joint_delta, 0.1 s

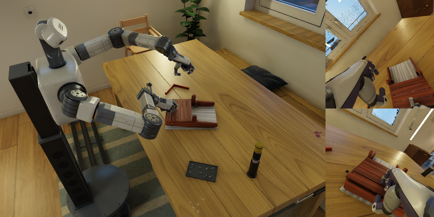R joints 63 27 -91 103 14 -86 115, 580 -69 57, 26 13 -96, 86 -48 17, 20, tips 17 22 107, 17 71 107, 7 44 68, -10 42 59, -22 41 54. L joints 100 3 -93 64 72 -67 51, 675 -87 292, 0 0 -100, -97 26 0, 25, tips 17 -19 106, 17 -74 107, 6 -44 74, -10 -41 66, -21 -39 59. Torso joints 675. Base. Camera 107 -1155 1037, 28 72 -63, 91 -42 -7

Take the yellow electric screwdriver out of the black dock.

R501499499499499498499501t500500501i499500500m500500505r500500504l501499503 Lt500500500i500500500m500500500r500500500l500500500 B500500500
